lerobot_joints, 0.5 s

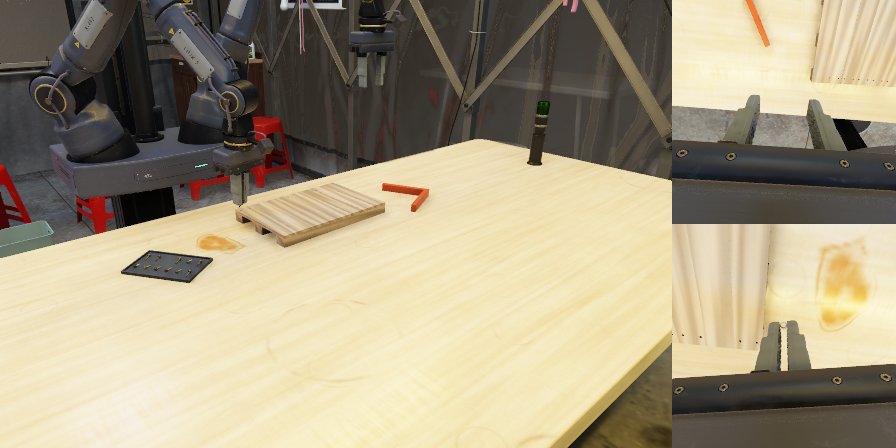R joints -45 59 -19 93 1 46 18, 419 41 83, -8 -2 -100, 25 -97 0, 6. L joints 4 12 -25 87 -13 73 -25, 399 451 302, 0 0 -100, 1 -100 0, 48. Torso joints 515. Base. Camera 1380 -455 477, -72 57 -40, 63 78 0
{"right_j1.pos": -44.8, "right_j2.pos": 58.6, "right_j3.pos": -19.0, "right_j4.pos": 92.9, "right_j5.pos": 1.4, "right_j6.pos": 45.7, "right_j7.pos": 17.8, "right_grip.pos": 6, "left_j1.pos": 4.2, "left_j2.pos": 11.7, "left_j3.pos": -25.3, "left_j4.pos": 86.6, "left_j5.pos": -13.0, "left_j6.pos": 73.2, "left_j7.pos": -25.5, "left_grip.pos": 43, "t1.pos": 515.2, "forward.pos": 0.0, "left.pos": 0.0, "turn_left.pos": 0.0}

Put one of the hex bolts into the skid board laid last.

{"right_j1.pos": -53.3, "right_j2.pos": 60.4, "right_j3.pos": -11.3, "right_j4.pos": 95.9, "right_j5.pos": -8.3, "right_j6.pos": 25.1, "right_j7.pos": 6.3, "right_grip.pos": 0, "left_j1.pos": 4.1, "left_j2.pos": 11.7, "left_j3.pos": -25.3, "left_j4.pos": 86.6, "left_j5.pos": -13.0, "left_j6.pos": 73.2, "left_j7.pos": -25.4, "left_grip.pos": 43, "t1.pos": 515.2, "forward.pos": 0.0, "left.pos": 0.0, "turn_left.pos": 0.0}
